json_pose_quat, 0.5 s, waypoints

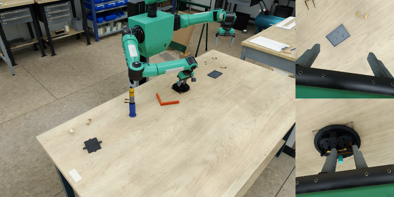R 498 -123 68, -33 7 -94, -18 -98 -1, 35. L 526 326 252, 0 0 -100, 70 71 0, 110. Base. Camera 1357 -1278 960, -59 56 -59, 69 73 0
{"right": {"position": [0.498, -0.123, 0.068], "rotation": [0.020, -0.981, 0.090, 0.172], "gripper": 0.035}, "left": {"position": [0.526, 0.326, 0.252], "rotation": [0.002, -0.380, -0.925, 0.001], "gripper": 0.110}, "base": [0.000, 0.000, 0.000]}

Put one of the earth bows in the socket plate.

{"right": {"position": [0.502, -0.125, 0.067], "rotation": [0.026, -0.970, 0.097, 0.221], "gripper": 0.026}}
